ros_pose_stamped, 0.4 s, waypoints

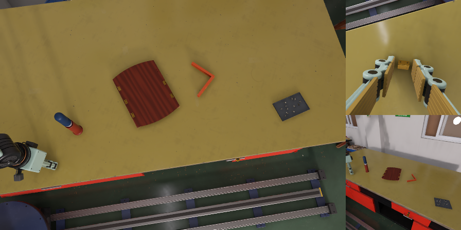R 334 -482 29, 0 0 -100, 39 92 0, 36. Base. Camera 102 -1008 1235, 29 -4 -95, -15 -99 -1
pose: {position: {x: 0.3336, y: -0.4815, z: 0.0285}, orientation: {x: -0.199, y: -0.980, z: 0.000, w: 0.001}}
gripper: {position: 0.0360}
base: {forward: 0.0000, left: 0.0000, turn_left: 0.000}

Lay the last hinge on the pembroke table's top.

pose: {position: {x: 0.3327, y: -0.4804, z: 0.0265}, orientation: {x: -0.199, y: -0.980, z: 0.000, w: 0.000}}
